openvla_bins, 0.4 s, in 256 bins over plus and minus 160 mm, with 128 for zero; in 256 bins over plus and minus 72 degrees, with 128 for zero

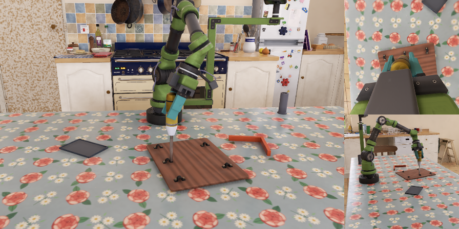R -7 -5 851, -42 90 12, -31 -27 91, 41. Camera 433, 1 -95 -31

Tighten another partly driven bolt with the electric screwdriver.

131 131 118 136 127 130 4
